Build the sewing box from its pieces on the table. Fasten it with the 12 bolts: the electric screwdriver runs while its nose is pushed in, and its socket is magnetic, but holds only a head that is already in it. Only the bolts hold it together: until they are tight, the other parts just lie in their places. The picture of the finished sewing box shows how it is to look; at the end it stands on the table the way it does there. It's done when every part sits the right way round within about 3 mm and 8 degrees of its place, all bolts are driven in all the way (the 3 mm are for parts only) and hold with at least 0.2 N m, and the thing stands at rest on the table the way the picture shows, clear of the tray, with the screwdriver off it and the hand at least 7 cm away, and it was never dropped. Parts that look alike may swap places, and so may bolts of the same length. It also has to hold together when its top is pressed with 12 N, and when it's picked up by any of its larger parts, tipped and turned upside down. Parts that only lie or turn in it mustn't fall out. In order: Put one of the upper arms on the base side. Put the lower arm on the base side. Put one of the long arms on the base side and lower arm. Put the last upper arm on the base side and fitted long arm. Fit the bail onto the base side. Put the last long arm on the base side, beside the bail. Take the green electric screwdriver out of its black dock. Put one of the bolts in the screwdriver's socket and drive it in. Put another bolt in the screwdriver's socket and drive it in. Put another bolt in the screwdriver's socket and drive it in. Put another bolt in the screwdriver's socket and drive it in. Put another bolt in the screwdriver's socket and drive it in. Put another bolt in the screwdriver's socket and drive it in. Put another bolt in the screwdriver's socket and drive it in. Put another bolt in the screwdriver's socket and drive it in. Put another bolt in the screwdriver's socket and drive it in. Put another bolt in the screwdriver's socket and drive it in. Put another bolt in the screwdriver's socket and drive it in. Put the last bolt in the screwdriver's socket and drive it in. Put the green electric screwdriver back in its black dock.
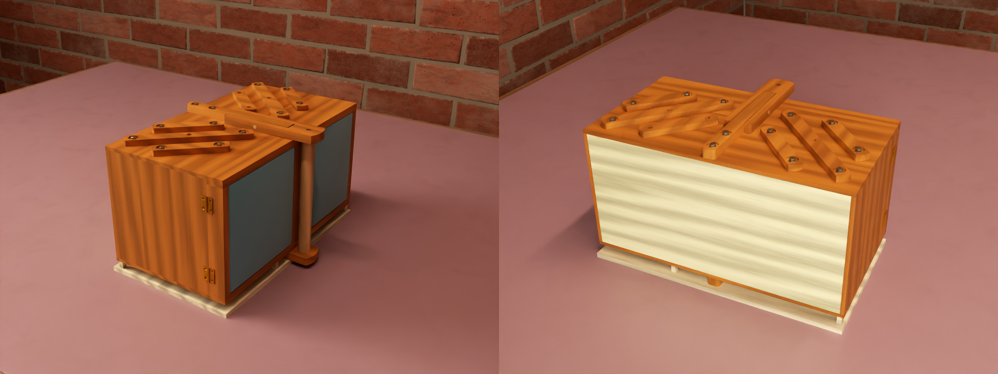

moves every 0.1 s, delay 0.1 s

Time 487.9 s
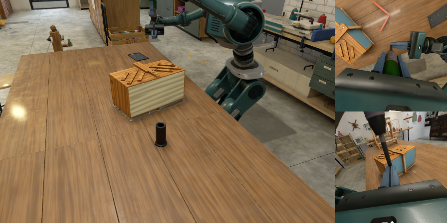C532 R481591588504513401400501496002e531591700 L481562589497600499524502597031e516525525

hold
R500500500500500500504
R500502500 L501497500
R500505500 L500493500
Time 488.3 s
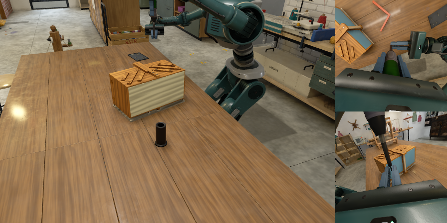C532 R481591588504513401400501496009e531591700 L481562589497600499524502597031e516525525

R501506501 L500488500
R500506503 L500484499
R499504509 L501481499
R499502516 L502481497e507489502
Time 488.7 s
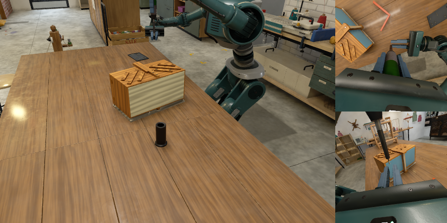C532 R481594589504513401400501496011e532592701 L481556588498600499524501597031e517522527

R499500523 L505489488e508488489
R499500525501500498500 L508497479e509489476
R498503521503501492500 L512503472
R496508518505503485500 L514506470
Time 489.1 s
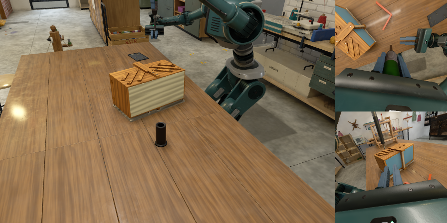C532 R480594599504514401400503497011e537589705 L484553582497600499524502597031e520518518

R493513519508505478500 L514507470
R492517521511506472500 L514506470
R491517522512508469500 L513505470
R491516521512510468500 L513505469
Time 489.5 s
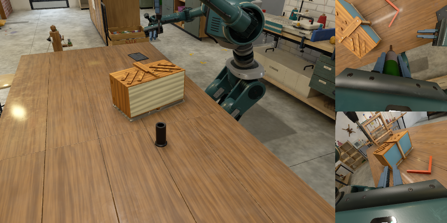C532 R477601607503526404408538507011e537583708 L490556569497600499524502597031e524520503

R492516519512511469500 L513505469
R493515518513512469500 L513505469
R493514518513514470500 L513505468e516505470
R493513518512516471500 L513506468
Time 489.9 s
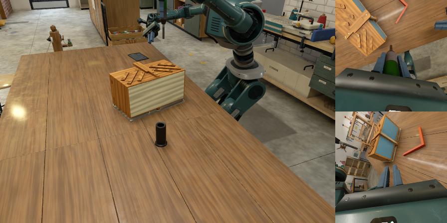C532 R473608616503542409438572532011e536578709 L496559555497600499524501597031e529523489

R493513518512517471500 L514507469
R494513517513518472500 L513507469
R495512516513520473500 L512507469
R495511517512521474500 L513507470
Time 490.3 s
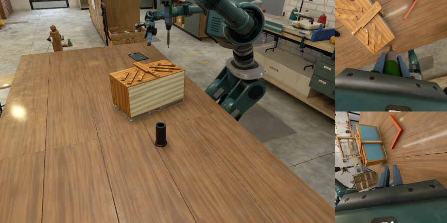C532 R471614624502556417478581554011e535575709 L501562543497600499524502597031e535526479

R494511517512522475500 L513507470
R493512517512523476500e494491498 L512506469
R494511517512524476500 L512506471
R494510517512525478500 L512507474
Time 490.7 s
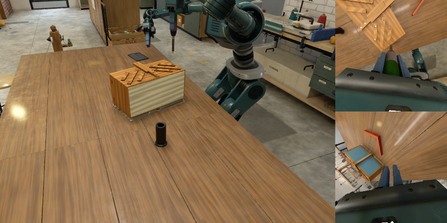C532 R469620632500570428528569567011e534572708 L507565529497600499524502597031e544532468

R494511517512526479500 L510508478
R494512516512527480500 L508508482
R494513517513528482500 L506510488
R494512518513529483500 L503512493
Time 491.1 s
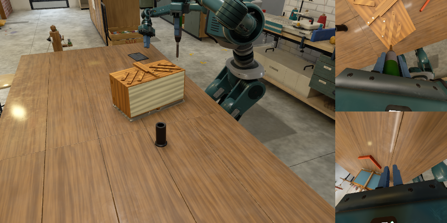C532 R467624639499582442571541557011e531570707 L511569519497600499524502597031e552537461

R494512518512530484500 L501509497e505502497
R493512518512530485500 L500505499
R493512519512531487500
R493511519512531489500
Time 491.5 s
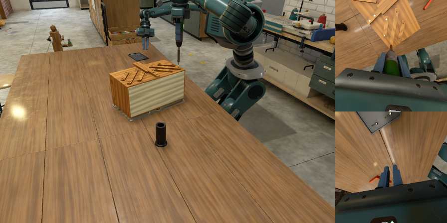C532 R465630648498592462598509518011e528569705 L512574517497600499524502597031e555539460

R493511519512532490500
R492512521512532491500
R492513522512533493500e493497495
R493514522512533494500
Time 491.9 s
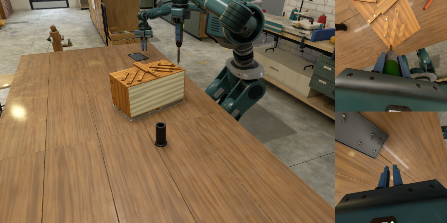C532 R462634656498597477597497476011e526569704 L512574517497600499524502597031e555539460

R493515524511532496500
R492516524511530497500
R492514521509525499500
R494513516506517500500
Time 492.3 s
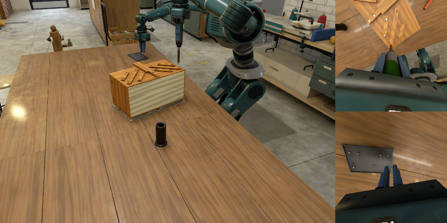C532 R459641666498600496574498433011e523569701 L512574518497600499524502597031e555539460

R495514512503509500500
R496515509
R498514505
R500511502
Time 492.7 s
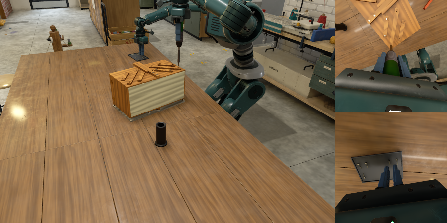C532 R456647671498600502562502422011e522571700 L512574517497600499524502597031e555539460

R500506500
hold
R500500500
hold
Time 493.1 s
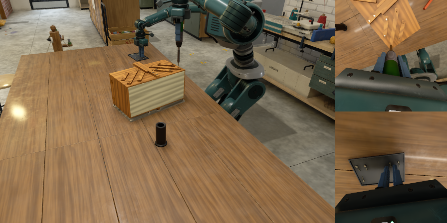C532 R456650672498600502562502422011e521572699 L512574517497600499524502597031e555539460

hold
hold
hold
hold
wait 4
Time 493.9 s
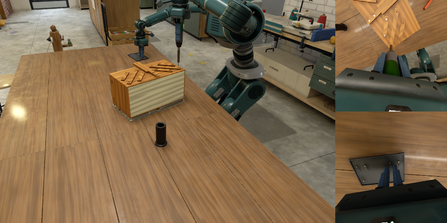C532 R456650672498600502563502422011e521572699 L512574517497600499524502597031e555539460

hold
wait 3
L500501500
L501503500
L501505500
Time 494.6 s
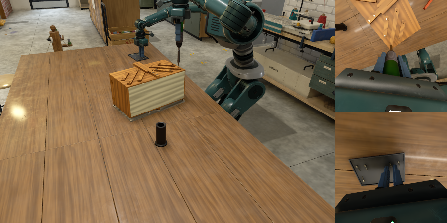C532 R456650672498600502563502422011e521572699 L512574518497600499524502597031e555539459

L500505500
L500504500
L500504500
L500505500
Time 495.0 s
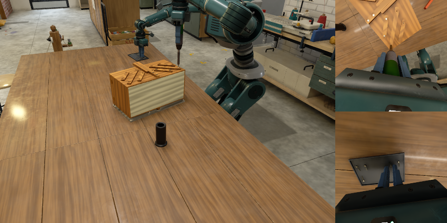C532 R456650672498600502563502422011e521572699 L512576517497600499524502597031e555540459

L501505501
L500505501
L499504500
L500504500
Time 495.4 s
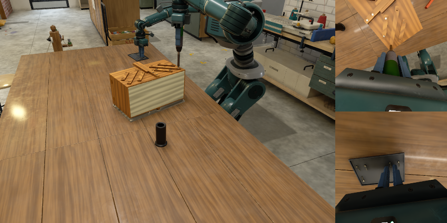C532 R456650672498600502563502422011e521572699 L512579518497600499524502597031e555541459

L500504500
L500499500
hold
hold
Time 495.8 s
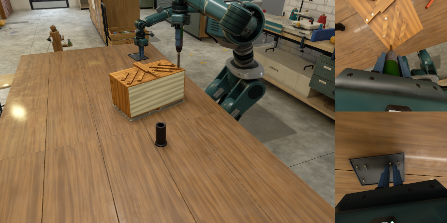C532 R456650672498600502563502422011e521572699 L512579518497600499524502597031e555541459

hold
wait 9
L500501500
L500504500
L500506500
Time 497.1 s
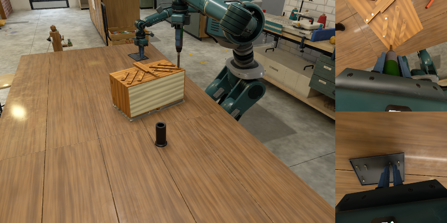C532 R456650672498600502563502422011e521572699 L512579518497600499524502597031e555541459

L500506500
L500505500
L500505500
hold
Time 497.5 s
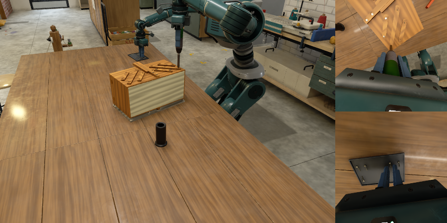C532 R456650672498600501563502422011e521572699 L512580518497600499524502597031e555542459

hold
hold
hold
hold
